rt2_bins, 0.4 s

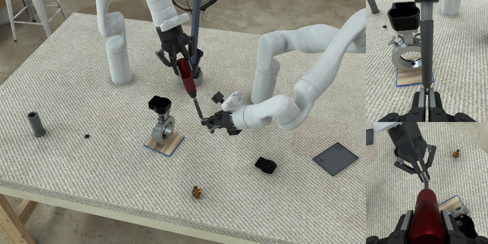R 382 47 357, 18 38 -91, 70 -70 -15, 35. L 428 145 176, -33 -73 -60, -91 42 0, 3. Camera 1250 253 989, -69 -16 -70, -23 97 0

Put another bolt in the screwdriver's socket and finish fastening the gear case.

0 128 128 128 137 162 54 182 129 128 128 128 128 128 255
